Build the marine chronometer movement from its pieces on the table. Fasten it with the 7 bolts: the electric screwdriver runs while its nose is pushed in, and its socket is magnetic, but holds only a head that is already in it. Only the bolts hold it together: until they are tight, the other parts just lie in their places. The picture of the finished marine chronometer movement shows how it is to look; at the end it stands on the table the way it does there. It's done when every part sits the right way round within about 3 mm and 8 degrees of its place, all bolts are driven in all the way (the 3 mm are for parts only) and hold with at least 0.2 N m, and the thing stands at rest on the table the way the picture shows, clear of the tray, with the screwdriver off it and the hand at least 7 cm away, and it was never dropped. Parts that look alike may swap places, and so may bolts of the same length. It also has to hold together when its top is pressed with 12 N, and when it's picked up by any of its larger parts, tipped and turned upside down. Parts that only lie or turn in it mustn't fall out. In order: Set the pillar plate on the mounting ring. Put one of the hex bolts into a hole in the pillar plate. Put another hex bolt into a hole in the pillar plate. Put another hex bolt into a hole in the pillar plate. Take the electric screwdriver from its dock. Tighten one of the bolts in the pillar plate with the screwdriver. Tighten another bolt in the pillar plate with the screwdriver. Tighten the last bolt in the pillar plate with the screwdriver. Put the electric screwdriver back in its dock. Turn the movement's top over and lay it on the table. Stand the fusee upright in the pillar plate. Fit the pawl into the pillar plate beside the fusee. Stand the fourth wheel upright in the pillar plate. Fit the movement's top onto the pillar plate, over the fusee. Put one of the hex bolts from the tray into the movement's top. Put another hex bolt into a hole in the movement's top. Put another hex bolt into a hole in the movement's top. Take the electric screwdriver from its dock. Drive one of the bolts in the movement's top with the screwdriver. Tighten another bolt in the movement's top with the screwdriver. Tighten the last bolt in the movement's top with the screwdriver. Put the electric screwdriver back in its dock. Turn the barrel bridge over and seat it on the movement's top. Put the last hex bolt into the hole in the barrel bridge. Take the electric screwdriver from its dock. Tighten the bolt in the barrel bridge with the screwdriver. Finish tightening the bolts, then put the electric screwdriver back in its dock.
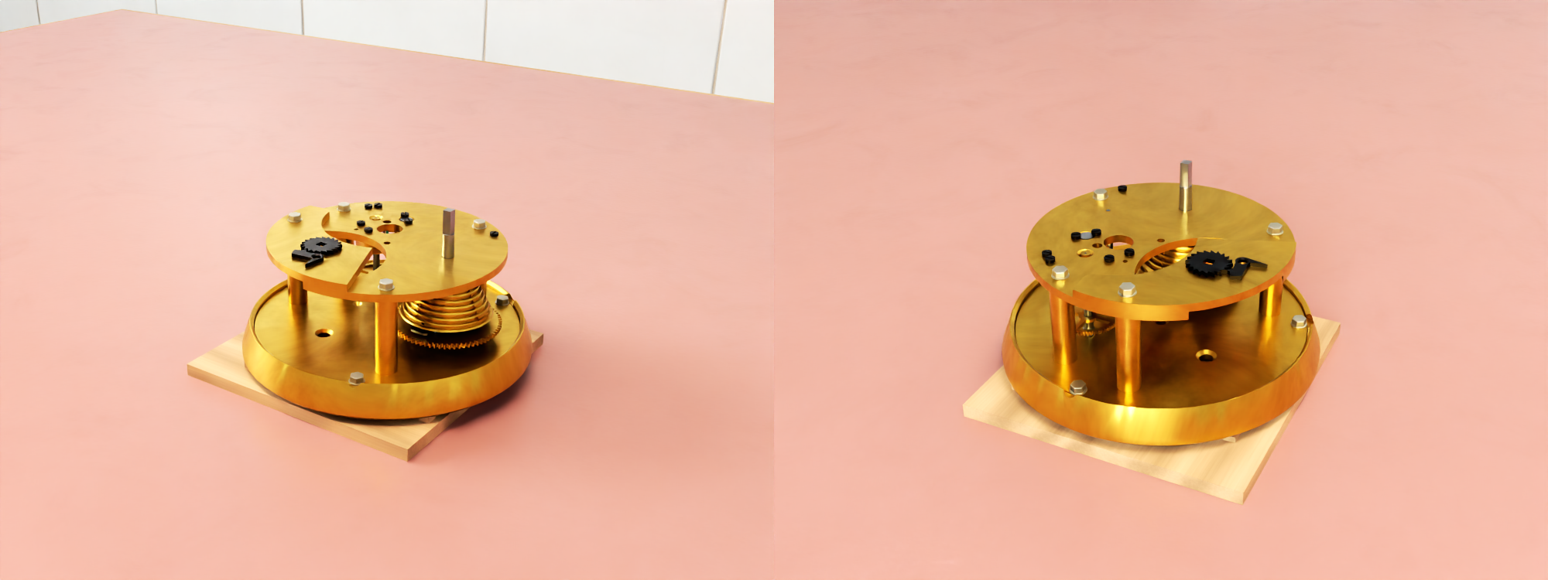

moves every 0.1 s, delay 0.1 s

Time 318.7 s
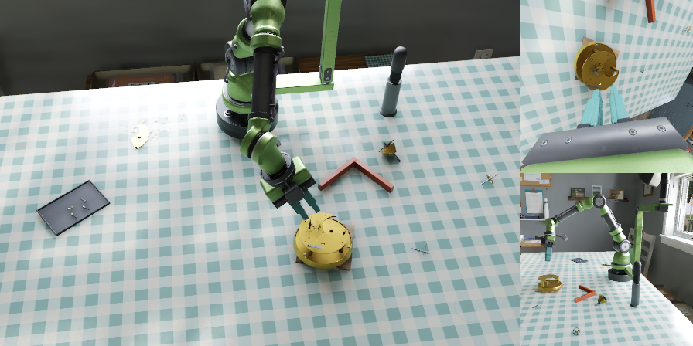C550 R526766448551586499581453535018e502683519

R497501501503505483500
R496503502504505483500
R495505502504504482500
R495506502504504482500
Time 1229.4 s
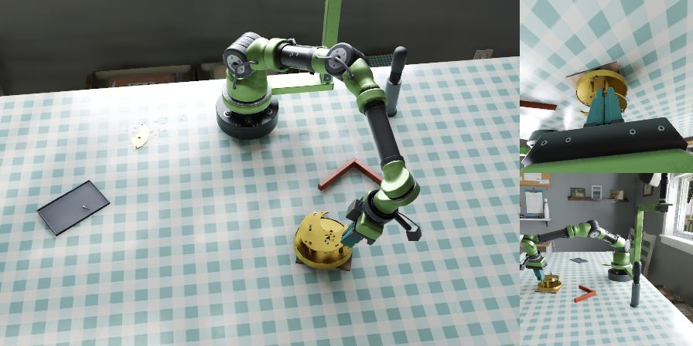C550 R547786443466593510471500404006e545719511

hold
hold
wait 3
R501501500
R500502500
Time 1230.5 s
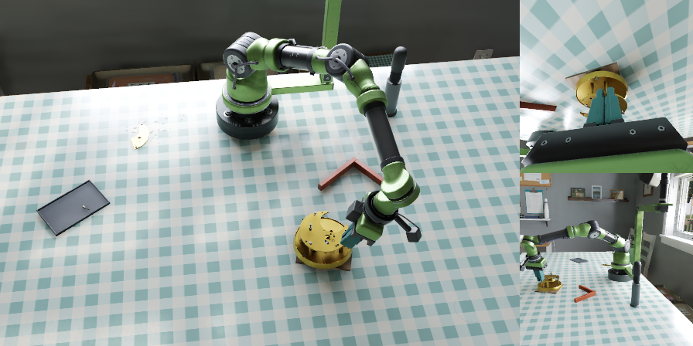C550 R547787443466593510472500404006e545719511

hold
hold
hold
hold
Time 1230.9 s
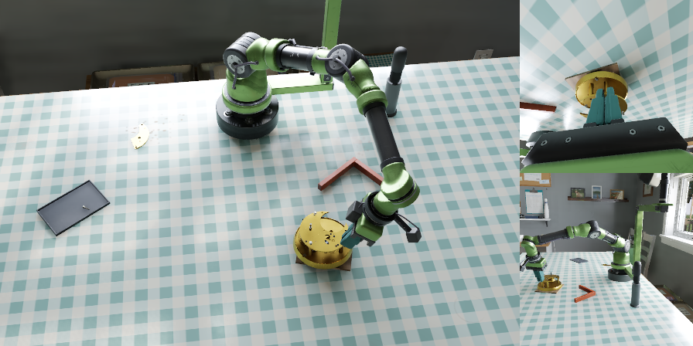C550 R547788443466593510472500404006e545720511

hold
hold
R500500500500500500509
hold
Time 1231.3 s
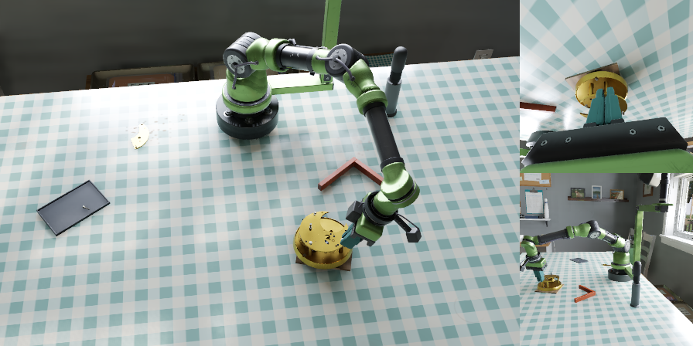C550 R547788443466593510472500404006e545720511

R500500500500500500514
R500500500500500500507
hold
R500500500500500500497
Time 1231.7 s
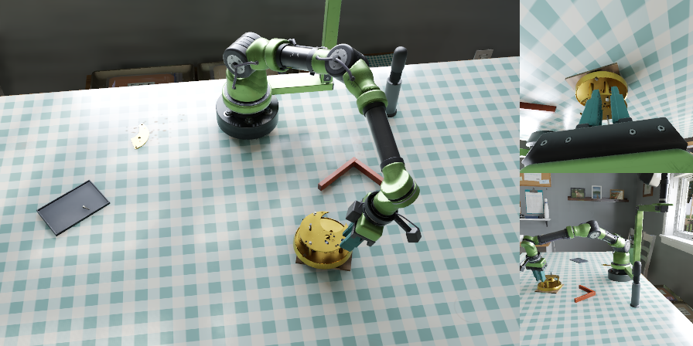C550 R547788443466593510472500404020e545720511

hold
hold
hold
R501499500500500500497
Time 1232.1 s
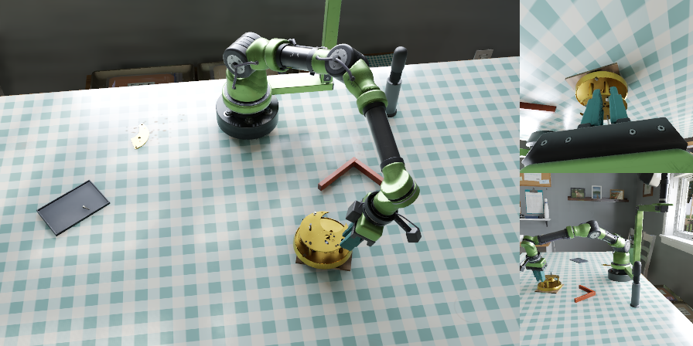C550 R547788443466593510472500404017e545720511

R501497500
R502494499
R503492499500500500496
R504490499
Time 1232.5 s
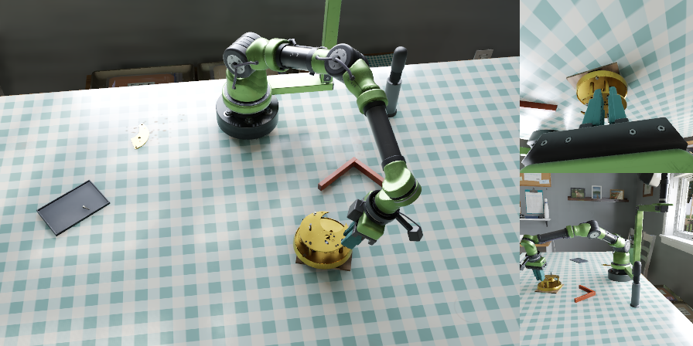C550 R547786443466593510472500404012e545719511

R504489499
R503490499
R503493500
hold
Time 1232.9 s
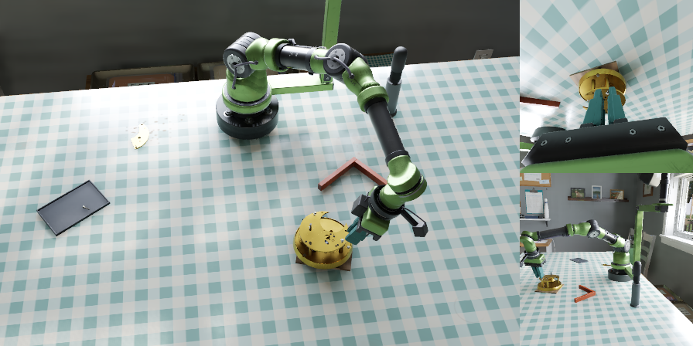C550 R549781443466593510471500404012e544719510

R500499500500500500504
hold
hold
hold
R500500500500500500504
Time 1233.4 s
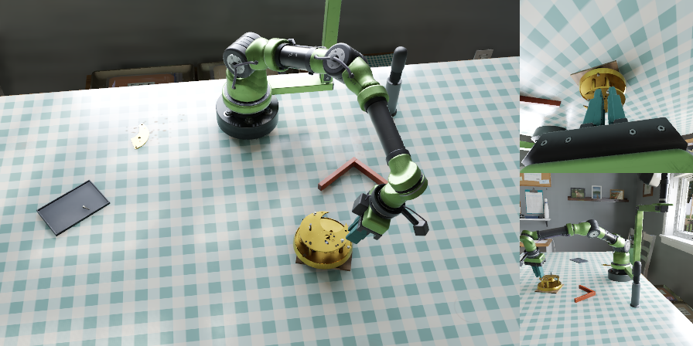C550 R549781443466593510471500404016e544719510

R500500500500500500497
hold
hold
R500500500500500500509
hold
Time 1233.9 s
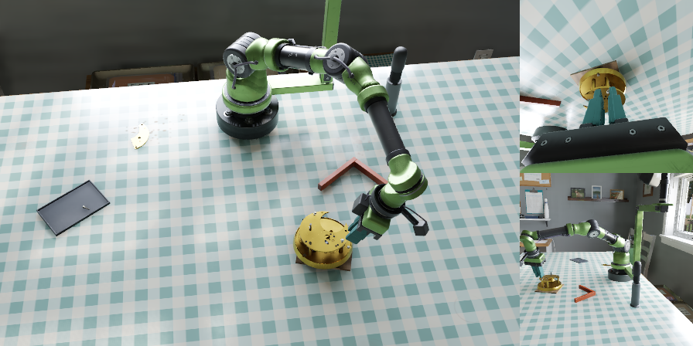C550 R549781443466593510471500404013e544719510

hold
hold
hold
R500500500500500500497
hold
hold
R500500500500500500509
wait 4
R500500500500500500497
hold
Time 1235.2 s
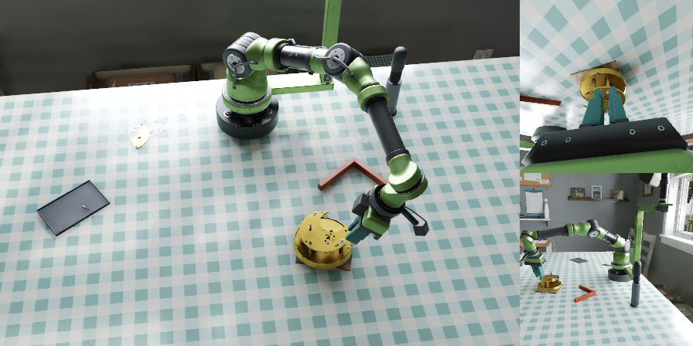C550 R549781443466593510471500404014e544719510

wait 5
R500500500500500500505
hold
hold
hold
